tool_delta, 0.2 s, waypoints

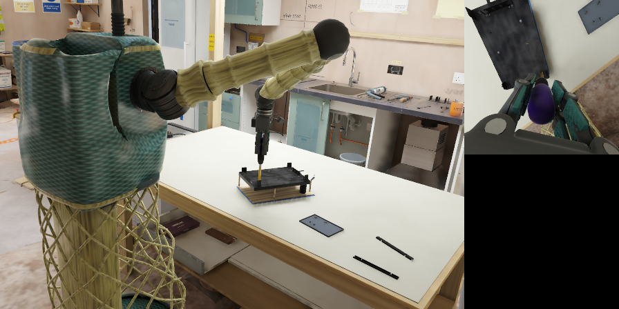R 148 556 1635, 0 100 2, -21 2 -98, 32. Base. Camera 800, 1 34 94, 100 -4 0

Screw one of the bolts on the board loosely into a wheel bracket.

R496498507500500500468 B500500500
